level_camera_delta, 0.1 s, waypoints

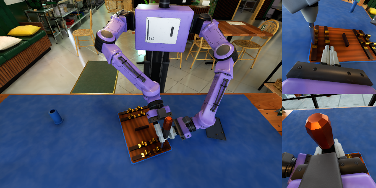R 115 487 272, 29 49 -82, -94 -1 -34, 35. L 127 593 342, -87 46 -15, -17 0 99, 4. Base. Camera 634, 1 68 74, 100 -2 0

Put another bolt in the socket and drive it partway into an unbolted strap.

R500502502500500500491 L498502501500500500503
